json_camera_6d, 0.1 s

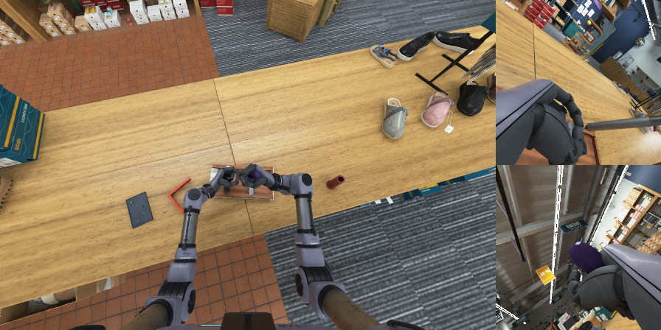R -34 65 597, -83 42 -37, -39 -91 -16, 0, tips 35 64 103, 21 39 66, 5 38 66, -11 34 62, -26 31 59. L -35 54 809, 97 3 23, 9 85 -51, 0, tips 16 -40 108, 21 -51 110, 5 -44 67, -12 -41 59, -27 -39 54. Base. Head 0 69. Camera 1645, 0 -36 -93
{"right": {"position": [-0.034, 0.065, 0.597], "rotation": [0.403, -0.008, -0.915, -0.389, -0.907, -0.163], "gripper": 0.000, "thumb": [0.035, 0.064, 0.103], "index": [0.021, 0.039, 0.066], "middle": [0.005, 0.038, 0.066], "ring": [-0.011, 0.034, 0.062], "little": [-0.026, 0.031, 0.059]}, "left": {"position": [-0.035, 0.054, 0.809], "rotation": [0.211, -0.518, -0.829, 0.091, 0.855, -0.511], "gripper": 0.000, "thumb": [0.016, -0.040, 0.108], "index": [0.021, -0.051, 0.110], "middle": [0.005, -0.044, 0.067], "ring": [-0.012, -0.041, 0.059], "little": [-0.027, -0.039, 0.054]}, "base": [0.000, 0.000, 0.000], "head": [0.000, 1.200]}

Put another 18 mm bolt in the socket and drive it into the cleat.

{"right": {"position": [-0.034, 0.065, 0.597], "rotation": [0.401, -0.006, -0.916, -0.391, -0.906, -0.165], "gripper": 0.000, "thumb": [0.035, 0.065, 0.102], "index": [0.020, 0.045, 0.059], "middle": [0.007, 0.047, 0.057], "ring": [-0.010, 0.042, 0.053], "little": [-0.026, 0.040, 0.047]}, "left": {"position": [-0.035, 0.054, 0.809], "rotation": [0.231, -0.518, -0.824, 0.046, 0.852, -0.522], "gripper": 0.000, "thumb": [0.017, -0.043, 0.107], "index": [0.021, -0.046, 0.106], "middle": [0.005, -0.044, 0.066], "ring": [-0.011, -0.041, 0.059], "little": [-0.027, -0.038, 0.054]}, "base": [0.000, 0.000, 0.000], "head": [0.000, 1.200]}
